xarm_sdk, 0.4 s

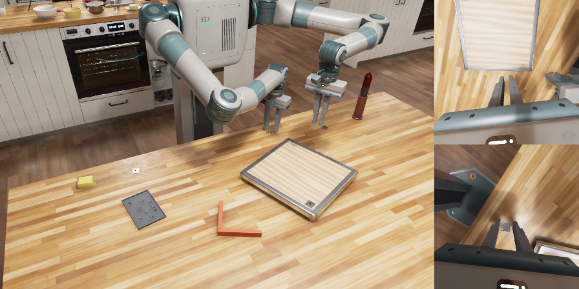R 300 176 20, 0 0 -100, 89 46 0, 36. L 518 227 168, -1 0 -100, -86 -50 1, 13. Camera 1320 -554 820, -74 34 -58, 42 91 0
right.set_servo_cartesian([299.7, 176.0, 20.3, -179.8, 0.0, 117.6])
right.set_gripper_position(238)
left.set_servo_cartesian([517.5, 226.7, 167.5, 179.6, 0.1, -59.7])
left.set_gripper_position(84)

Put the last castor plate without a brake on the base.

right.set_servo_cartesian([299.3, 176.2, 20.2, -179.9, -0.1, 117.6])
right.set_gripper_position(0)
left.set_servo_cartesian([517.6, 226.4, 167.5, 179.6, 0.1, -59.7])
